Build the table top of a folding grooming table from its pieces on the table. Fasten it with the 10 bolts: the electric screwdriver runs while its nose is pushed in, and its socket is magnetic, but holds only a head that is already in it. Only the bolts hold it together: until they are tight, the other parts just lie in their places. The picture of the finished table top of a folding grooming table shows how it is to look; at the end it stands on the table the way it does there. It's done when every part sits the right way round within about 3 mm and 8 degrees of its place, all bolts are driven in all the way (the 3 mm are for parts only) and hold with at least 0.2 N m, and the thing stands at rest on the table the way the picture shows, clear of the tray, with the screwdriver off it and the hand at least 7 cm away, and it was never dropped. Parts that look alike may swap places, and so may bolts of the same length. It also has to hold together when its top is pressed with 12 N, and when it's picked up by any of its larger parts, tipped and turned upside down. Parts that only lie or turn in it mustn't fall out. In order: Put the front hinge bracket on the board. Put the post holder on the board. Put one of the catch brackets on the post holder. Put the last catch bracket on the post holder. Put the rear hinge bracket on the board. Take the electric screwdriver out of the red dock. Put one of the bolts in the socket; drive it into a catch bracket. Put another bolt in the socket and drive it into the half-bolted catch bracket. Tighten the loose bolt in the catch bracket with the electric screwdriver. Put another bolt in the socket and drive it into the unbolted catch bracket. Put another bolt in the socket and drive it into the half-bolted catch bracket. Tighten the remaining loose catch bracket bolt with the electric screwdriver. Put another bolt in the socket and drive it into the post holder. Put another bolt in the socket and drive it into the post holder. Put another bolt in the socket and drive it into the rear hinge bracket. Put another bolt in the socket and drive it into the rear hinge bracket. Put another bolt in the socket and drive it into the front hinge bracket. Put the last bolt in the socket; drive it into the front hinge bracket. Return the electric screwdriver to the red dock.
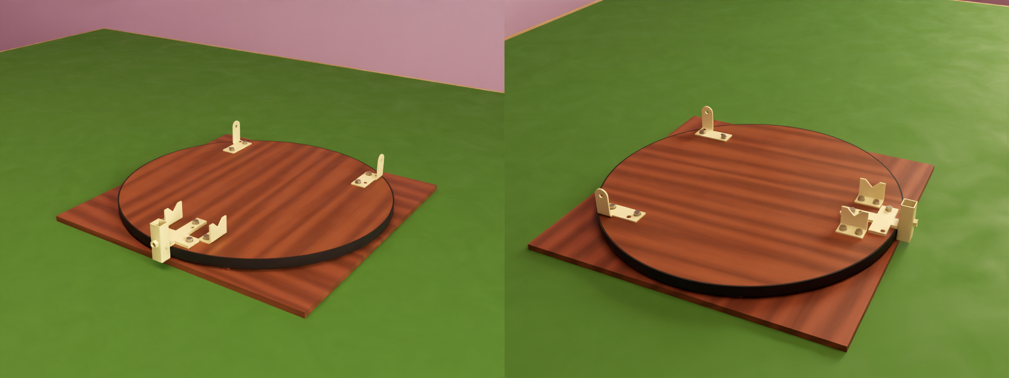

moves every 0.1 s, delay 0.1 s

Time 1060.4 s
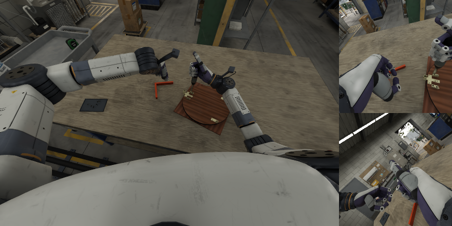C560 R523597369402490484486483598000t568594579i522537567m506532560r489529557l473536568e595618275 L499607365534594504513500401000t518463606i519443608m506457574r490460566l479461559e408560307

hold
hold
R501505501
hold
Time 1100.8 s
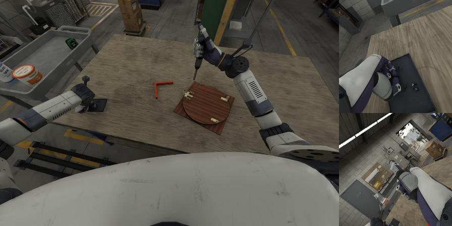C560 R523569368402490484486484598000t568594579i522537567m506532559r489529557l473536568e606606282 L378651348505597522599493508000t518462606i519444608m506457574r490460566l479461559e373578265

L501499500i499499501
hold
Li499499501
hold
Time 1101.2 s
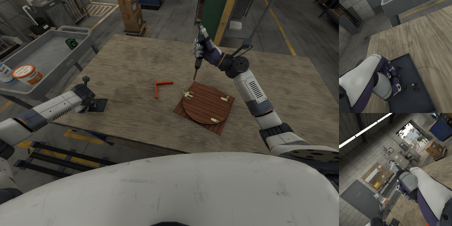C560 R523569368402490484486484598000t568594579i522537567m506532559r489529557l473536568e606606282 L378651348505597522599493508000t518462606i519444608m506457574r490460566l479461559e373578265

Li500499500
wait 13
L500498500
L500497500
L499496499
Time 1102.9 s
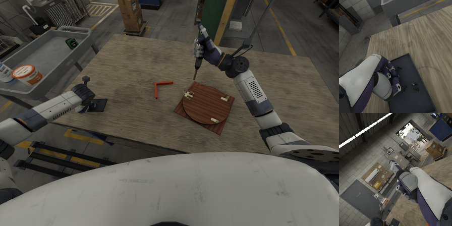C560 R523569368402490484486484598000t568594579i522537567m506532559r489529557l473536568e606606282 L378651348505597522599493508000t518462606i519443608m506457574r490460566l479461559e373578265

L499497499
hold
hold
hold
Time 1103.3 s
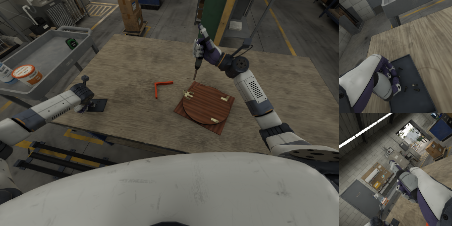C560 R523569368402490484486484598000t568594579i522537567m506532559r489529557l473536568e606606282 L378650348505597522599493508000t518462606i519443608m506457574r490460566l479461559e372578265

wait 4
L500501500
L499503500
L500505499
L500506499
L500504500
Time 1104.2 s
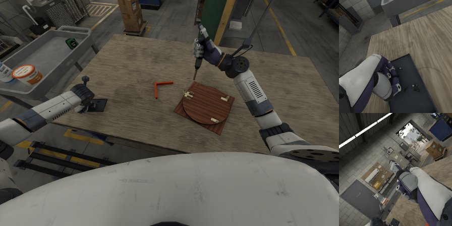C560 R523569368402490484486484598000t568594579i522537567m506532559r489529557l473536568e606606282 L378651348505597522599493508000t518462606i519443608m506457574r490460566l479461559e373578265

L500499500i500500501
hold
L500500500
hold
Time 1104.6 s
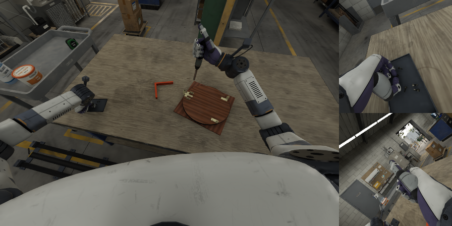C560 R523569368402490484486484598000t568594579i522537567m506532559r489529557l473536568e606606282 L378651348505597522599493508000t518462606i519444608m506457574r490460566l479461559e373578265

hold
hold
hold
hold
Li499500500
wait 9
L500501500
L500502500t500496500i501505500
hold
Lt500496500
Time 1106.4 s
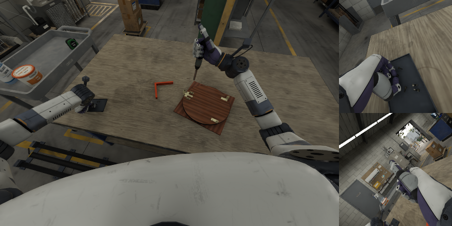C560 R523569368402490484486483598000t568594579i522537567m506532559r489529557l473536568e606606282 L378651348505597522599493508000t518461606i519445608m506457574r490460566l479461559e373578265

Lt500500499i500500499
Lt500498498i500502498m500500498r500499498l500500498
L500500500m500500497r500500497
L501496500i500503499m500500497r500500497l501500497
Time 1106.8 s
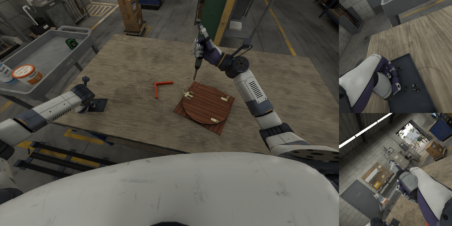C560 R523569368402490484486483598000t568594579i522537567m506532559r489529557l473536568e606606282 L378651348505597522599493508000t518460606i519447607m506457573r490460566l479461559e373578265

L500492500m500500497r500500497
L500490500t500497499m500500497r500500497l501499498
L500493500m500500497r500500497l500499498
Lm500500497r500499498
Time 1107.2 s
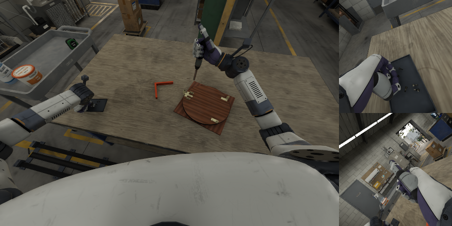C560 R523569368402490484486484598000t568594579i522537567m506532559r489529557l473536568e606606282 L378649348505597522599493508000t518460606i519447608m506456569r490460562l479460556e372578264

L499499500r500499498l500500498
Lm500499498
Lr500499499
hold
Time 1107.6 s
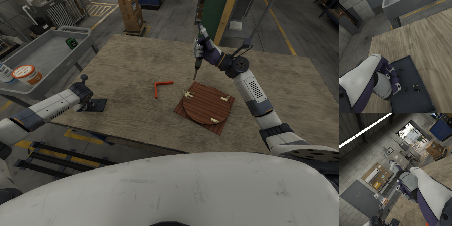C560 R523569368402490484486484598000t568594579i522537567m506532559r489529557l473536568e606606282 L378648348505597522599493508000t518460606i519447608m506456566r490459559l479460553e372577264

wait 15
Lt500497498
hold
hold
hold
hold
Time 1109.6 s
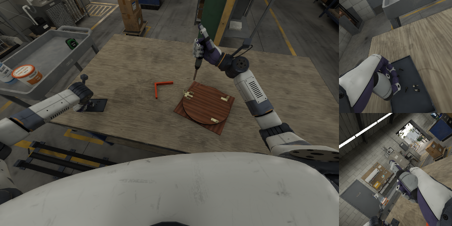C560 R523569368402490484486484598000t568594579i522537567m506532559r489529557l473536568e606606282 L378648348505597522599493508000t518460606i519447608m506455566r490458559l479460553e372577264

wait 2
R496497498500498501500 L500495500
R488490494501493504500 L500482501
R477482489501488507500 L503468501501501498500
R468475484502484510500 L511460500502505496500
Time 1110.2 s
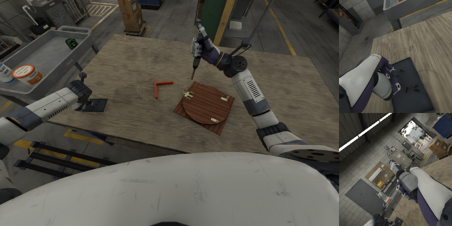C560 R520566367403486478481482597000t568594579i522537567m506532559r489529557l473536568e604607283 L378643348505597523599493508000t518460606i519447608m506455566r490458559l479460553e371576264

R463472481502481512500 L522463500505510492500
R463470480502481513500 L536476502509516487500
R466472482502482512500 L545490504511521483500e491491482
R470476484502484510500 L549496505512523482500
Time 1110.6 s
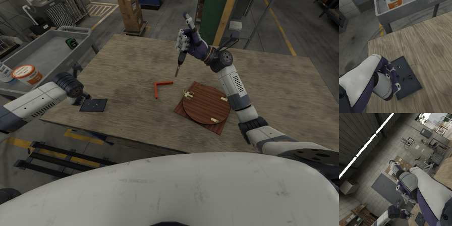C560 R506554358416471454461475588000t568594579i522537567m506532559r489529557l473536568e590611291 L390631349523593529597479490000t518460606i519447608m506455566r490458559l479460553e368571259

R474480488501487508500 L551496506512524481500
R480483491501490506500 L552496507512523481500
R485487493501493505500 L552496508513523481500
R492493496501496503500e492498505 L552497508513523481500
